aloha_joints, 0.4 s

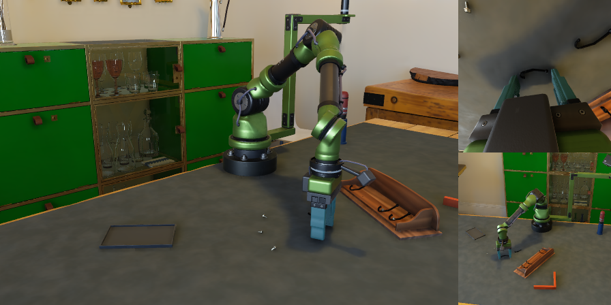R joints -4 50 -42 93 23 62 90, 421 -200 15, 0 0 -100, -35 94 0, 63. Camera 920 -933 443, -71 65 -29, 68 74 0
[-0.067, 0.865, -0.738, 1.627, 0.399, 1.091, 1.566, 0.67]

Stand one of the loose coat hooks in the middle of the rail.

[-0.065, 0.871, -0.734, 1.627, 0.405, 1.084, 1.566, 0.52]
